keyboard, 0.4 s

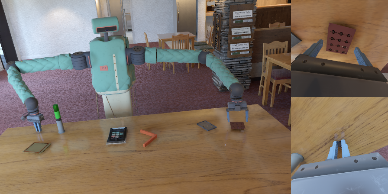R -842 811 1490, 0 100 -1, -95 0 32, 14. L 543 777 1368, 6 99 -11, 97 -8 -24, 100. Base. Camera 828, -3 38 92, 100 8 0

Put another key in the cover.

R> d3 r35 s17 e3 x4
